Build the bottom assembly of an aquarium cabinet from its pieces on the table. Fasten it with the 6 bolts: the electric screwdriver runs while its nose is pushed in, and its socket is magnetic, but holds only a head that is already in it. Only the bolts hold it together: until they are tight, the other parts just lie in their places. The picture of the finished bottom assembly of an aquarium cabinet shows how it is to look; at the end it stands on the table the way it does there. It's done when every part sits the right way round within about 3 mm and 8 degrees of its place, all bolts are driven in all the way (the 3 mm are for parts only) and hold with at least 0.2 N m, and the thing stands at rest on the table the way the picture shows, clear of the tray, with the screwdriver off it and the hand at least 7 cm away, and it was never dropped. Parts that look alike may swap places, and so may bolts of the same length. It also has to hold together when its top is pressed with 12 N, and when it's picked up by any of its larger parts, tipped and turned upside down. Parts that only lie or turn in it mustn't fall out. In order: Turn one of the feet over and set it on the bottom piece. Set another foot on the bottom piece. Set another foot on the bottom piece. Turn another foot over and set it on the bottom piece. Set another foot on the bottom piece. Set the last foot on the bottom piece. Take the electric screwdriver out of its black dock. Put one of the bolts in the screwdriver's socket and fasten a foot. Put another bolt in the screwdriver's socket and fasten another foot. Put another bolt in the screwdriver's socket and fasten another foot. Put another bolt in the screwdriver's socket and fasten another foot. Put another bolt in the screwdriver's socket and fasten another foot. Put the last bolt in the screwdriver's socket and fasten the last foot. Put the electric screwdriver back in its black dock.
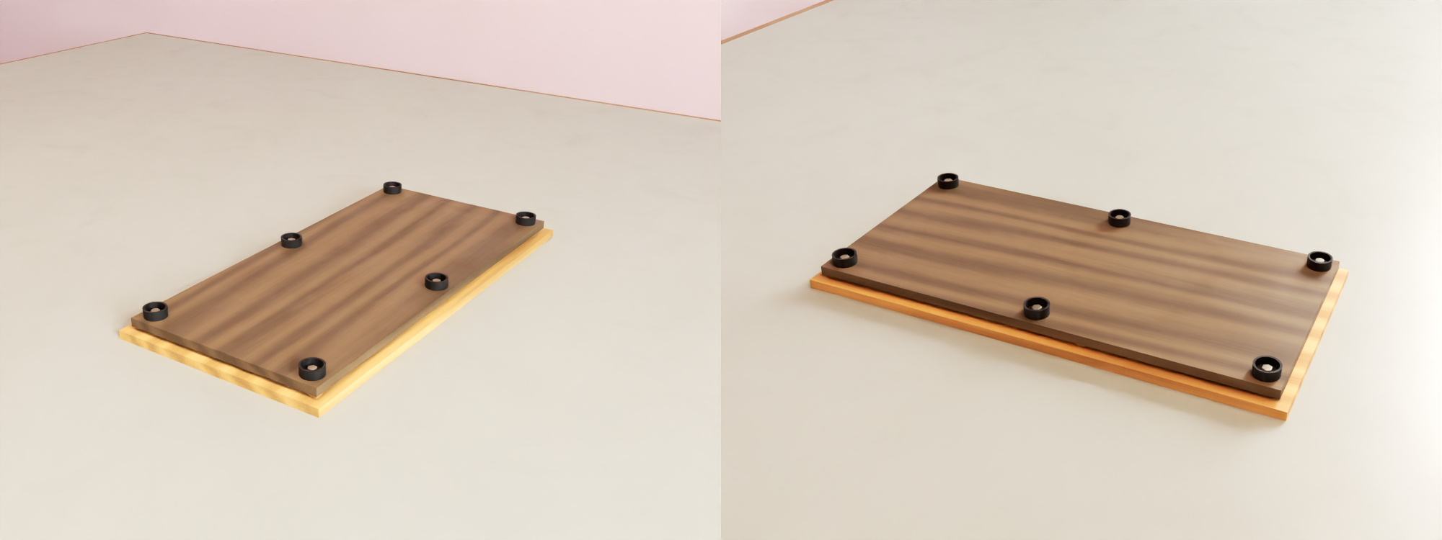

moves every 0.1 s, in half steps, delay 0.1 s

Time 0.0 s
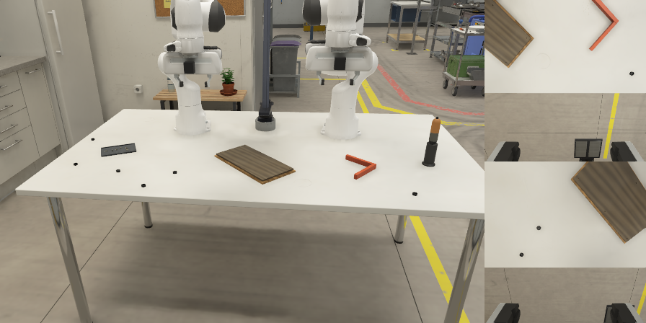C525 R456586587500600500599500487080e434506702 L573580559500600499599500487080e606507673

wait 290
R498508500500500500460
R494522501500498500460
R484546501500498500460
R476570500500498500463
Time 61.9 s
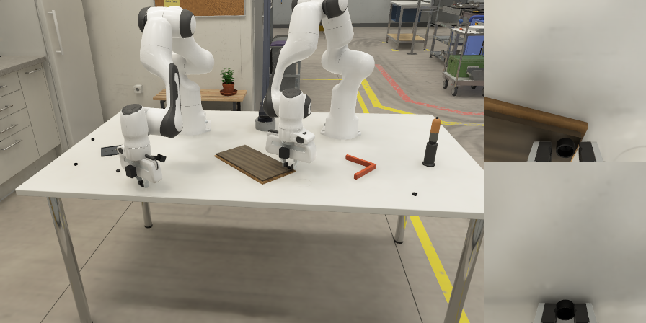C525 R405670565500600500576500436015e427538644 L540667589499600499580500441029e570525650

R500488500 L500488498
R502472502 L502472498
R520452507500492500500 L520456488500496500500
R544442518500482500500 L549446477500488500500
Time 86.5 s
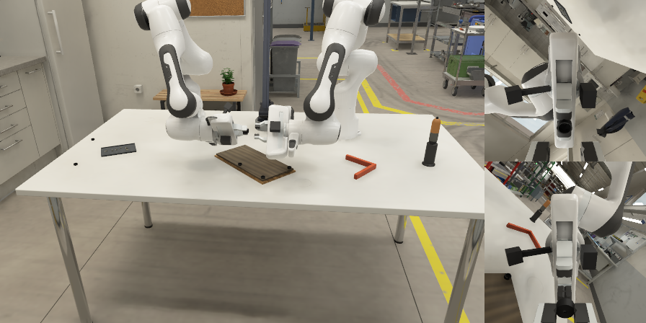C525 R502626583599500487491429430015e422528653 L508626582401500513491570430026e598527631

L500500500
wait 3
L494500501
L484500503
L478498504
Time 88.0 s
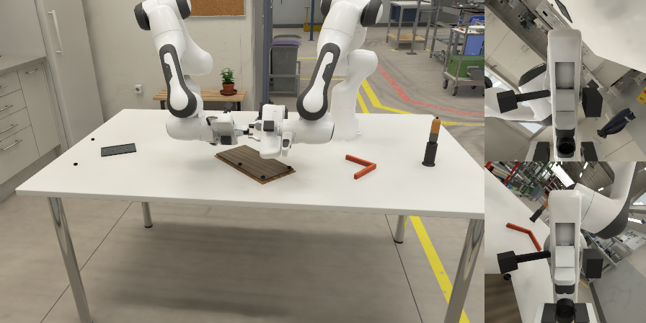C525 R502626583599500487491429430015e422528653 L502626583401500513491570430026e596528631

hold
L500502500500500500490
hold
L500500500
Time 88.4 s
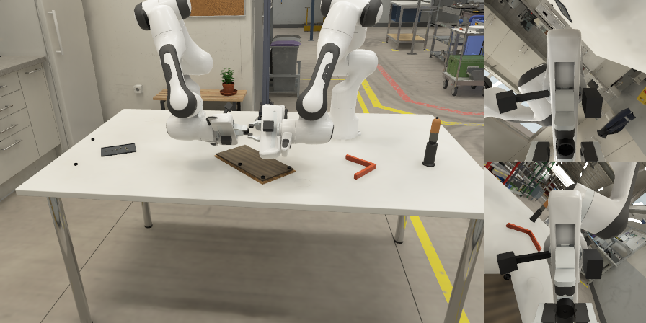C525 R502626583599500487491429430015e422528653 L502626583401500513491570430026e596528631

hold
L500500500500500500494
L500500500
L500500500500500500494
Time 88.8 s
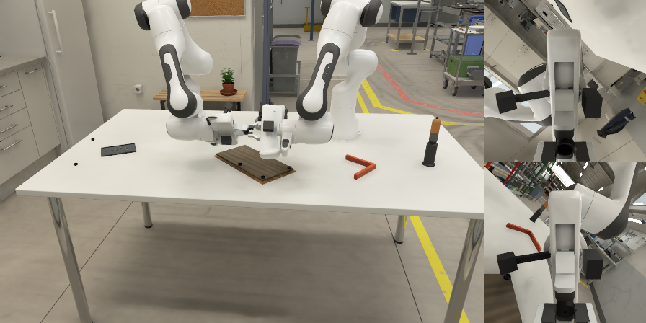C525 R502626583599500487491429430015e422528653 L502626583401500513491570430015e596528631

hold
L500500500500500500494
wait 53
R500500500500500500514
R500500500500500500512
hold
hold
R498500500 L502500500
R484500503 L508502501499500496500
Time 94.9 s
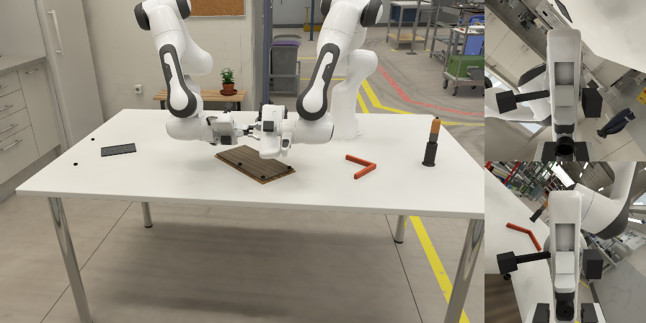C525 R502626583599500487491429430027e422528653 L502626583401500513491570430015e596528631

R462502505 L514508499498500490500
R432506509501500504500 L507516503498500478500
R408510511502500510500 L495524507496500468500
R395514516501500518500 L486528513493500463500
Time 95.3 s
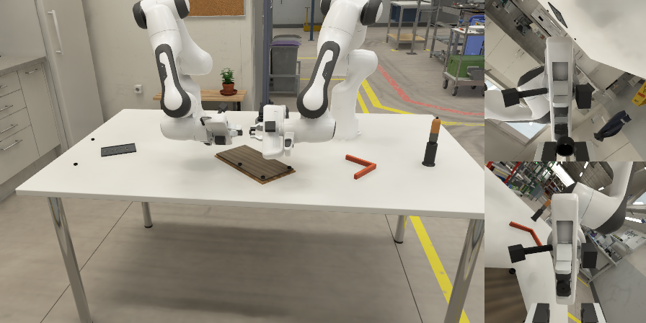C525 R494626585599501487492430429027e420527655 L504628583401508513497570429015e596526633

R391520518500498524500 L488530512493500463500
R391522518501498528500 L488526514495500462500
R391524518504498530500 L491522516495500460500
R392526520504498530500 L494520521493500461500
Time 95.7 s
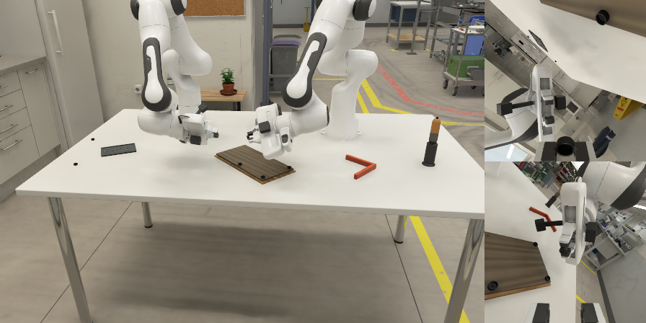C525 R471630588598517487503430429027e417522662 L501634586407534512515566426015e591523638

R392526520504498530500 L496518523493500461500
R391526518502498532500 L499516527495500460500
R391524518502500532500 L501516528495502460500
R392524520504500530500 L508516531495502462500
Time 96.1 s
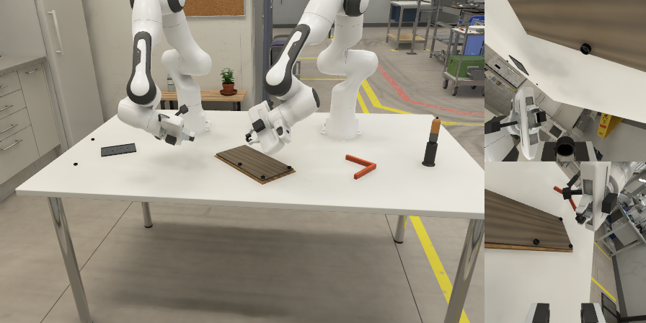C525 R448636592592538488518434427027e415519667 L501637590420559510532556424015e587520645

R392524520504498530500 L510518533495500462500
R391526518504498532500 L514516534493500461500
R391526516504498532500 L517520537493502461500
R391524518502498530500 L521524537493502463500
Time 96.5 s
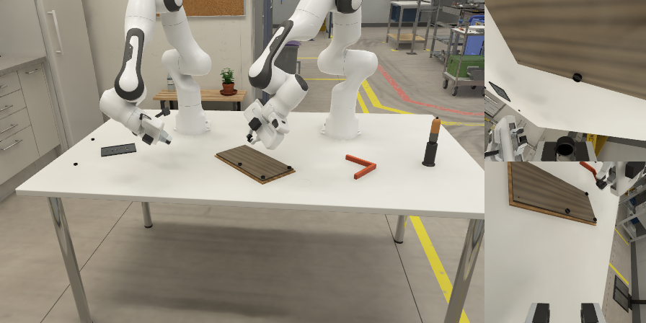C525 R425641597581557490532441426027e413517671 L503641597439579508546543422015e584518651

R390524519502500530500 L524532540495500462500
R390524519504500532500 L528538544495500462500
R390524519504498532500 L531542547495502462500
R391524518504498532500 L535548546495502462500
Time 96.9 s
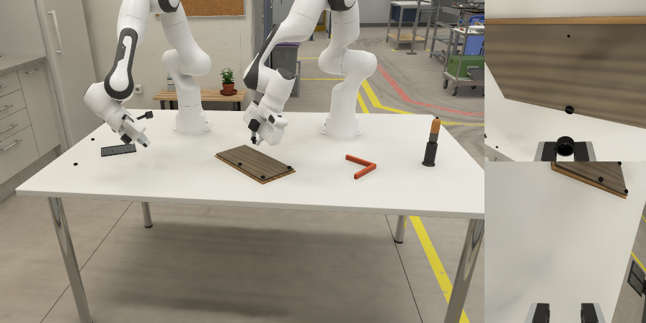C525 R402646600567574491544451425027e410518672 L508647605463593505555526420015e580517656

R390526519504500532500 L537550546493500463500
R390526519504498532500 L534548542494500467500
R390526519504498530500 L529540537497502472500
R389524517504498530500 L523530524498502480500
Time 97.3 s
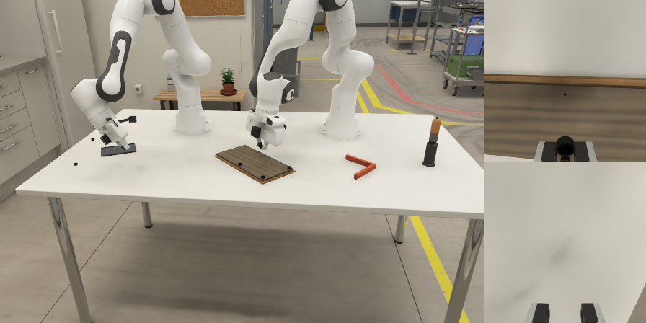C525 R379651605549587494555464424027e406520670 L515657615489599501559507420015e573519661

R387524517502500532500 L515518515497500486500
R387522517502500532500
R389522517504498532500
R389522517504498532500 L500500500
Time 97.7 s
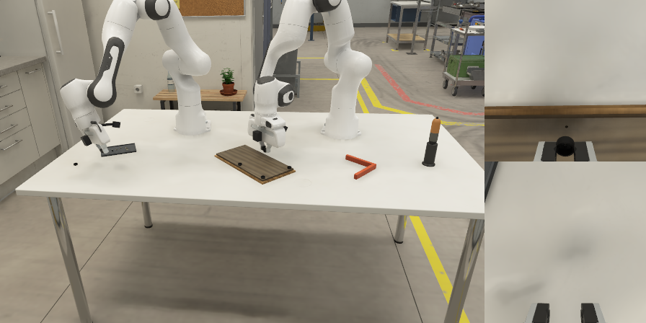C525 R355656609530595496561478424027e401523667 L519661618500600499559500419015e570520664

R393524516504498532500
R401522514503500528500
R417518511502500524500
R439512509501500518500
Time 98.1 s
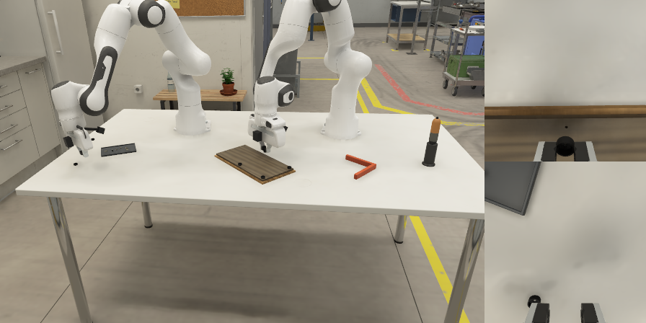C525 R333660612510600500565493424027e397529663 L519661618499600499559500419015e570520663

R464508505500498512500
R484504501
hold
R498500498500500502500
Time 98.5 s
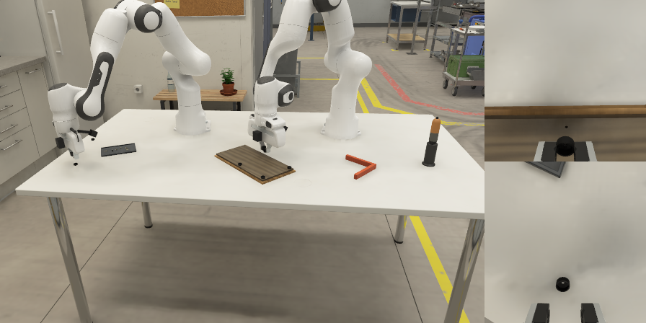C525 R324662614501600500566499425027e395532661 L519661618499600499559500419015e570520663

hold
hold
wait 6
R500502500 L500502500
R500510502 L500510500
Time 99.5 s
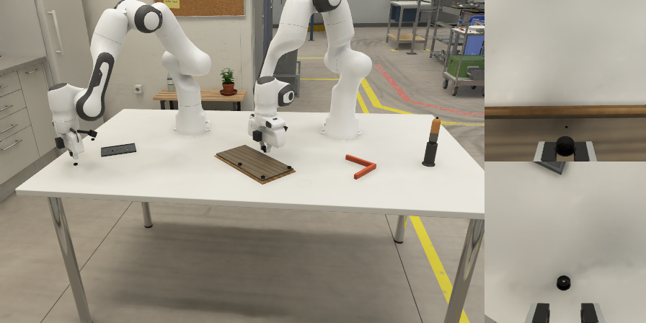C525 R324662614500600500566500425027e395532661 L519661618499600499559500419015e570520663

R500520502 L500518500
R498530502 L500518498
R498530500 L502514498
R498524500 L502510498
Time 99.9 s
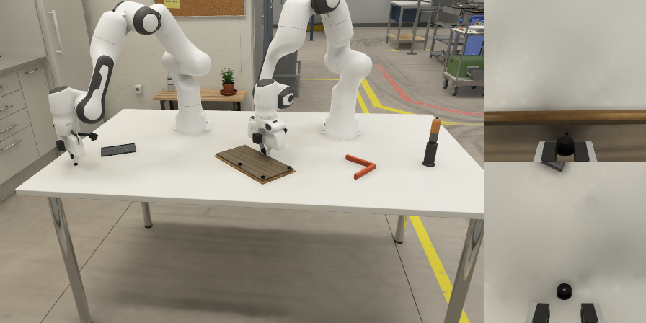C525 R324666614500600500566500425027e393534659 L518664618500600499559500419015e567522662

R500514500 L502506500
R500508500 L500504500
R500506500 L500504500
R500504500
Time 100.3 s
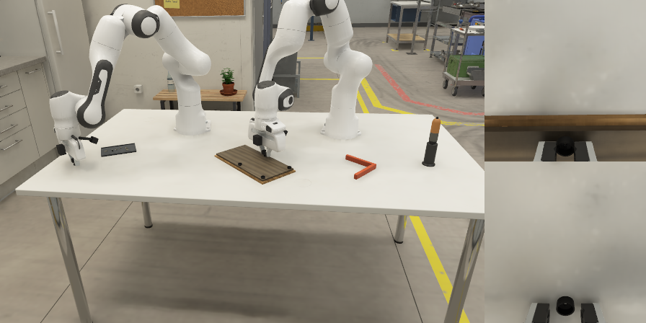C525 R324670614500600500566500425027e392537658 L519666618499600499559500419015e567522661

L500502500
R500502500 L500502500
R500502500500500500490
L500502500500500500504
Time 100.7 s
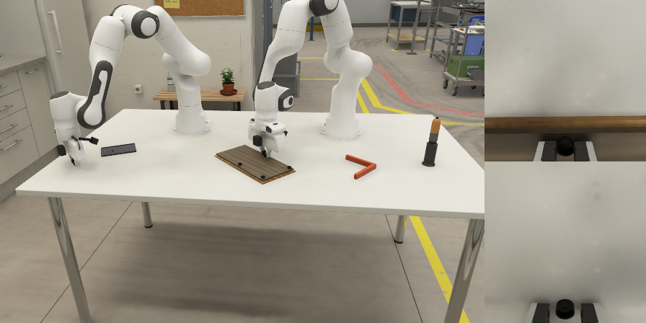C525 R324670614500600500566500425027e392537658 L519666618499600499559500419015e566523661

hold
hold
R500500500500500500494
hold
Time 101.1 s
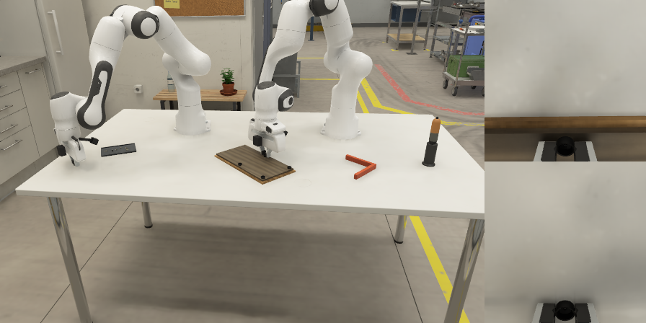C525 R324671614500600500566500425017e392537658 L519666618499600499559500419015e566523661

R500500500500500500494
hold
R500500500500500500494
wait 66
L500502502500500500514
L500502502500500500512
hold
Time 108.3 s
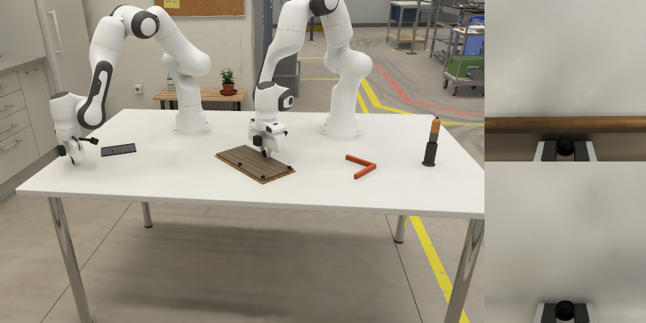C525 R324671614500600500566500425015e392537658 L519666618499600499559500419015e566523661

hold
R500496500 L500498500
R500482500 L500486498
R506464499 L501470496
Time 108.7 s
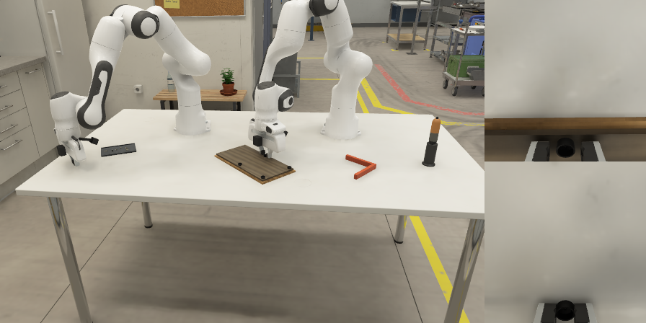C525 R324670614500600500566500425015e392537658 L519666618499600499559500419027e566523661

R532448496500494500500 L515450483500504500500
R564446492500488500500 L535440467502506500500
R591460485500482500500 L555452447502510500500
R605482485502480500500 L567470435500512500500
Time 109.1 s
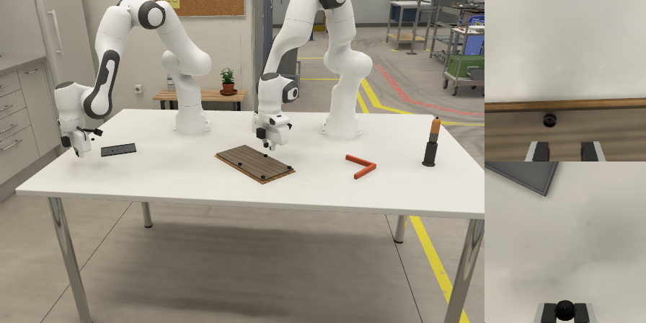C525 R333660613500600500570500429015e398529662 L523656613499600499556500417027e574517663

R611492483502478500500 L574480427500512498500
R611492485500478500500 L572480426500512500500
R610490488500478498500 L574480427500512500500
R612492489500478498500 L572480428500512500500
